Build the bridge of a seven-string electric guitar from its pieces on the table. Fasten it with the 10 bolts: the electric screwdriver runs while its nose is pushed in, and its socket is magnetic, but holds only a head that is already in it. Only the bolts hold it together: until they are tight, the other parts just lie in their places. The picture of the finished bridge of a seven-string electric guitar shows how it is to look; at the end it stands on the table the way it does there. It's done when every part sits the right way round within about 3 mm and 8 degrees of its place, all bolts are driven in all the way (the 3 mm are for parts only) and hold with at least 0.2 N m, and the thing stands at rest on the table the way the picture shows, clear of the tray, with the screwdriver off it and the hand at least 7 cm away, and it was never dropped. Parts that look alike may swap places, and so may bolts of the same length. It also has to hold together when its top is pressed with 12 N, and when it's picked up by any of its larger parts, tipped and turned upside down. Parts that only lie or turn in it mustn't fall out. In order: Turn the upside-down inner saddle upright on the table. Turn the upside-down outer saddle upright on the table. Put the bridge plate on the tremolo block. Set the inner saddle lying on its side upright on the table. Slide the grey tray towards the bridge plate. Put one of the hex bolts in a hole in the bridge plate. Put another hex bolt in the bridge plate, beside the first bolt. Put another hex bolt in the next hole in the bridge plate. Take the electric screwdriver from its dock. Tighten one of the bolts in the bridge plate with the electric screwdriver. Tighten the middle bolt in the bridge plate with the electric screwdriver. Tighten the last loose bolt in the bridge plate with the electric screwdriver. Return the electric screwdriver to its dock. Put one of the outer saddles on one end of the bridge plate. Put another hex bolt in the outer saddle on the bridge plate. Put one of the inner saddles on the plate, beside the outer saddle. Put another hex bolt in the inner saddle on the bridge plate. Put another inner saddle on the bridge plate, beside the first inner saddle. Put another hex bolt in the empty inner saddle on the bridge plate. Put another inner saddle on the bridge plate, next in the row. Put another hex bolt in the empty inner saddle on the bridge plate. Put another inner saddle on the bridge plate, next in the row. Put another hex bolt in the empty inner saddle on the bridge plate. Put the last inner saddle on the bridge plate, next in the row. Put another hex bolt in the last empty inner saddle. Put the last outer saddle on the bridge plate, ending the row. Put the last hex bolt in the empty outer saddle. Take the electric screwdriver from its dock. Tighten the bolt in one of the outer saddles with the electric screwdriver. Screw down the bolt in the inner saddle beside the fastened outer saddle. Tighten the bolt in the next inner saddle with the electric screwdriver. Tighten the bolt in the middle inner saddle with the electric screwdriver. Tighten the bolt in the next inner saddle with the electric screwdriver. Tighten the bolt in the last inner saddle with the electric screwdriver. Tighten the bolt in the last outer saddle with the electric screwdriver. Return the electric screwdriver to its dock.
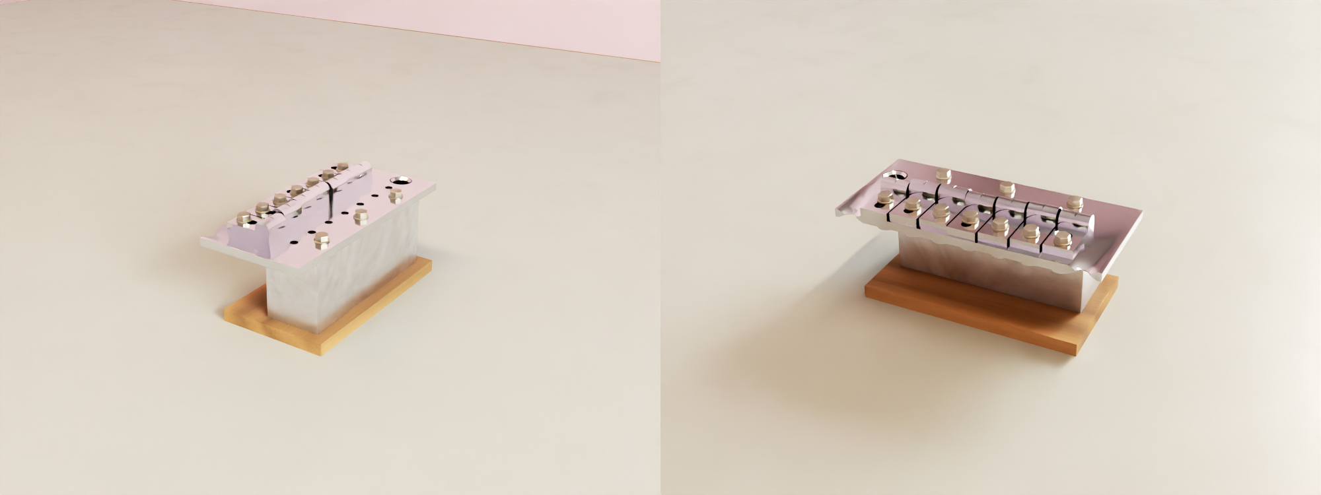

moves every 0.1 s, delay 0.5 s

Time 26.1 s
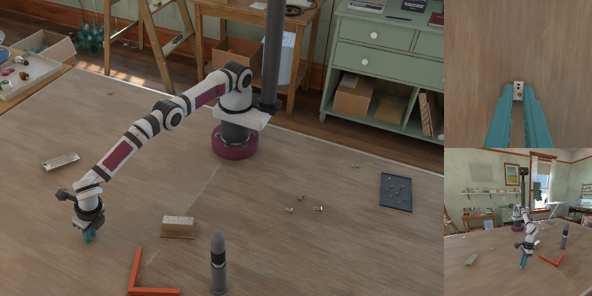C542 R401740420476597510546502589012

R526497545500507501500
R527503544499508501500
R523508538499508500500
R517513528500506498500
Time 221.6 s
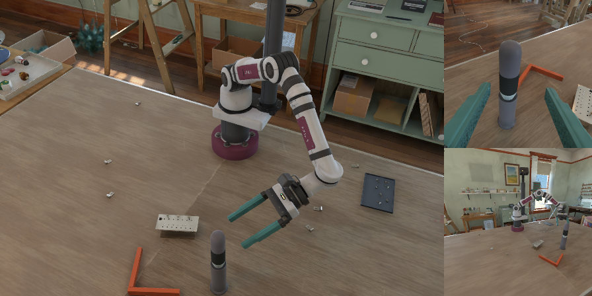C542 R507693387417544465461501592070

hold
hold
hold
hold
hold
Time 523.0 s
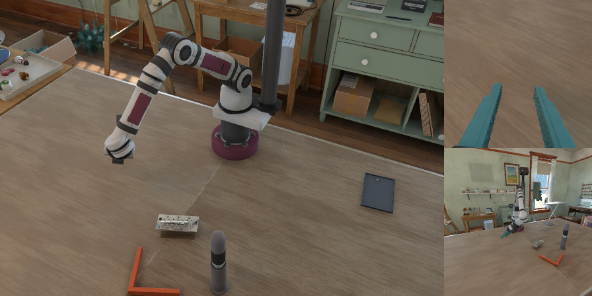C542 R417713483476574563596527504041

R489505552489527505500
R492505549490527506500
R493507548491528507500
R493508549491527507500
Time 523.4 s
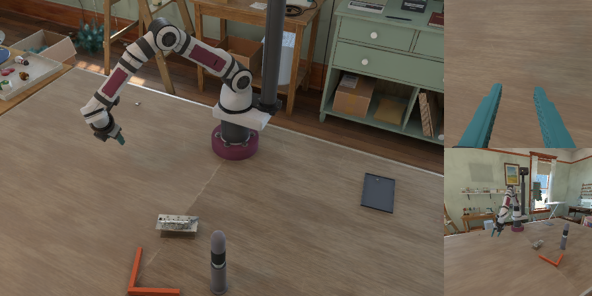C542 R412715501495584554590528465041

R495508551492527507500
R496508551493527508500
R498508551493527508500
R501507552494527508500
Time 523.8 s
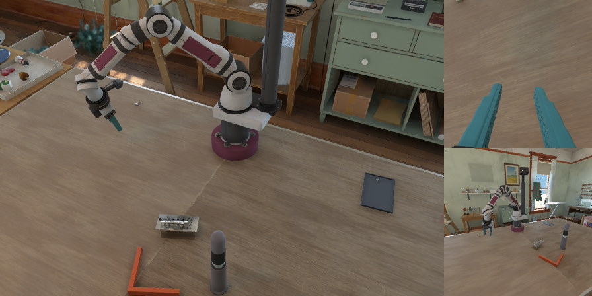C542 R408717522508592538565524428041

R504507553495526507500
R507509554495526507500
R509512552495525507500
R509514548496523507500
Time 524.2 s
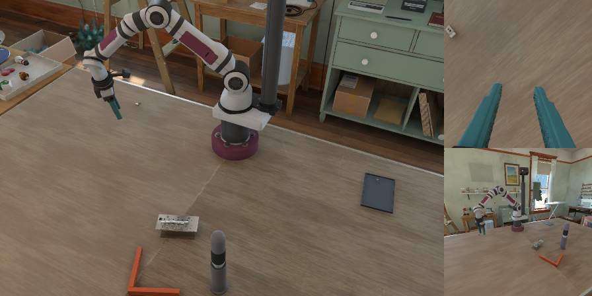C542 R406721543510597522528518406041

R509515540498519505500
R508515531499515503500
R506514520499510501500
R504512510499505500500
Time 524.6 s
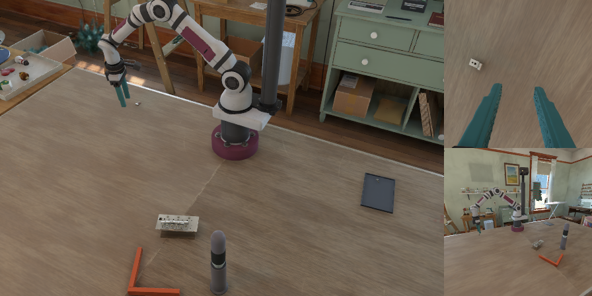C542 R409725568505600507483508402041

R502509504
R501504501
hold
R500500500
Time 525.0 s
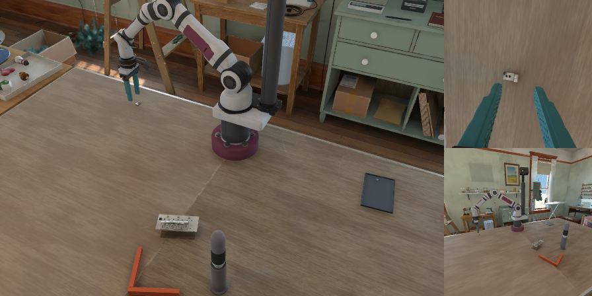C542 R413732583499600502457502410041

hold
hold
hold
hold
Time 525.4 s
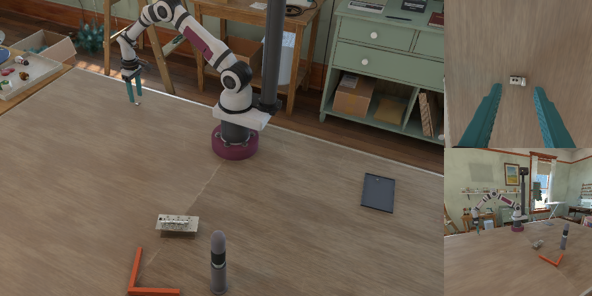C542 R413735584500600502455501411041

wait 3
R500502500
R500504500500499499500
R500507500
R501511500501498500500
R500512500
R500511500
R500509500
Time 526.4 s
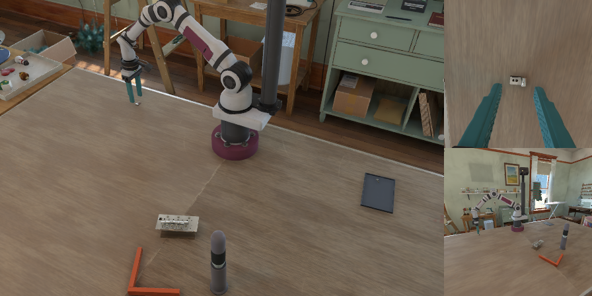C542 R413735584500600502455501411041

R500506500
hold
R500502500500500500476
hold
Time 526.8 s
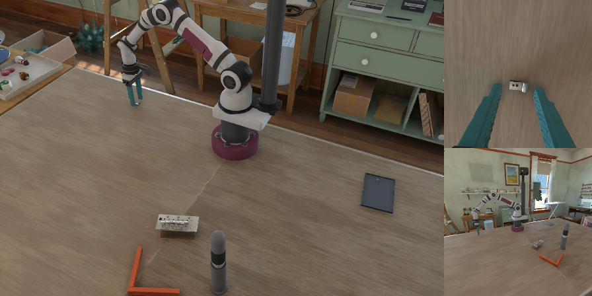C542 R413740584501600502457502410041

hold
hold
hold
hold
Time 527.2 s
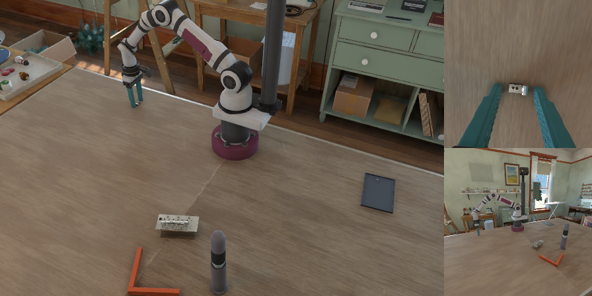C542 R413741584500600502457502410041

R501502500500500499492
hold
hold
hold
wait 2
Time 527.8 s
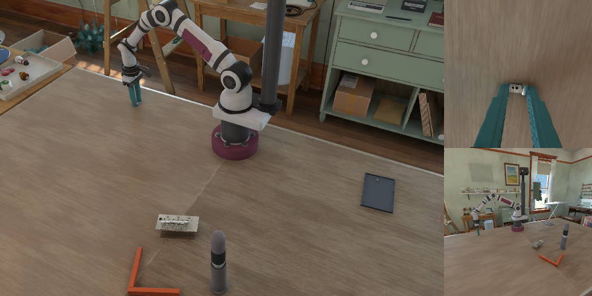C542 R413741584500600502457502410023

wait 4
R500496500
R500487498501499500500
R496477489501495501500
R493472477501490501500
R491474465500484501500
R491480455500478500500
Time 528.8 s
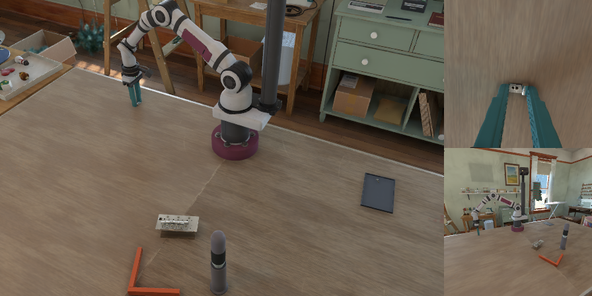C542 R413741584501600502457502410023

R492485448500475500500
R492488446499474500500
R492491445499473499500
R494492444499472499500
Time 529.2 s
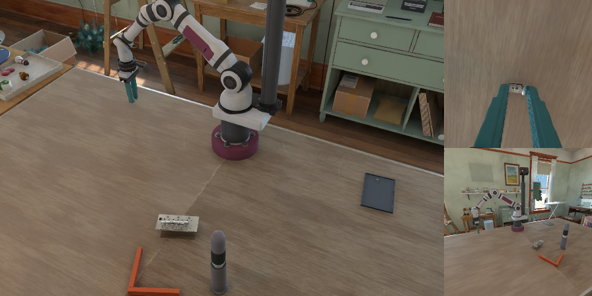C542 R411732578499600504467504406023

R498493444499471499500
R502494445498471499500
R504495445498472499500
R506496444499472499500
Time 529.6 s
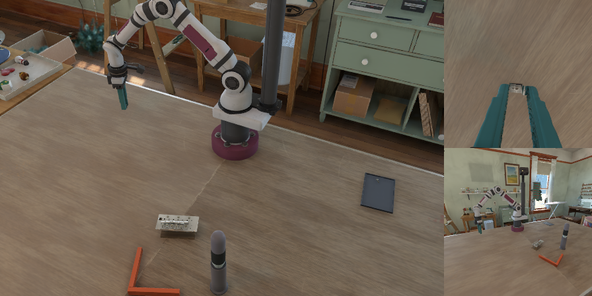C542 R408726559497600505499505400023

R508496443499471499500
R510496444499470499500
R512496444499470499500
R514497445499470499500
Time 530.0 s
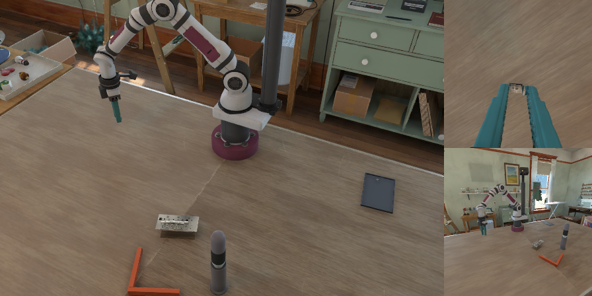C542 R407722534497600503545504411023

R518498446498470500500
R523498446498470500500
R525499447499470499500
R525499448499469499500
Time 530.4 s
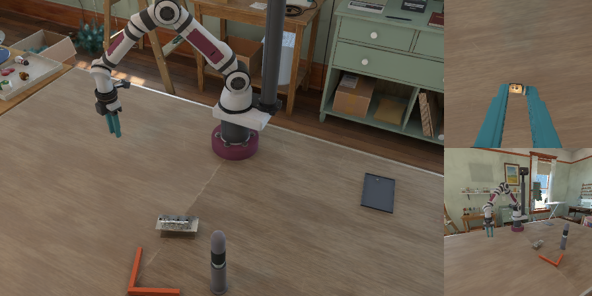C542 R409721511497600503578505438023

R526499449499469499500
R529498450499469499500
R532499452499469500500
R534499455498470500500
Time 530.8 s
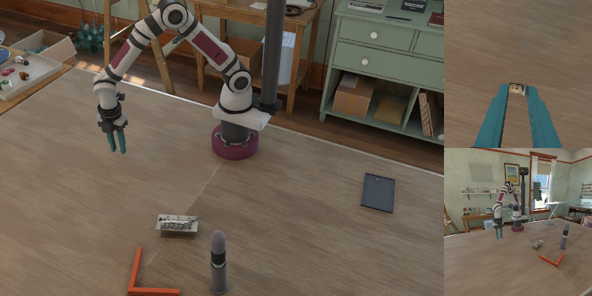C542 R417720488495600501597505478023

R536499457498469499500
R537500459499469499500
R537501461499469499500
R538503463499469499500
